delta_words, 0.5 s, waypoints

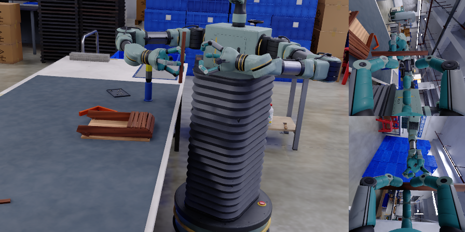R 49 317 1533, 85 1 -53, -21 -91 -35, 20, tips 0 -19 132, 15 7 131, -16 9 132. L 118 271 1481, -83 -1 56, -22 -91 -34, 40, tips 0 28 133, 24 -14 133, -24 -14 132. Base. Camera 652, 2 33 94, 100 -5 0

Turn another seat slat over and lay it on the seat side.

R left 1 away 1 tipaway 0 close 14t500501499i498500499m503498498 L away 1 tipaway 0 open 1t500500500i500500500m500500500 B494507362
